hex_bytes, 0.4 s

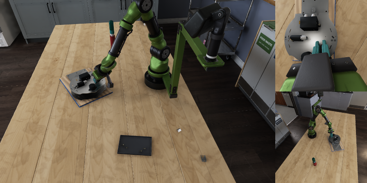R -238 691 903, -44 79 42, 69 0 72, 11. Camera 765, 0 65 76, 100 0 0

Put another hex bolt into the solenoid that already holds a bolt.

7F38067EE7DA91D80FE1E
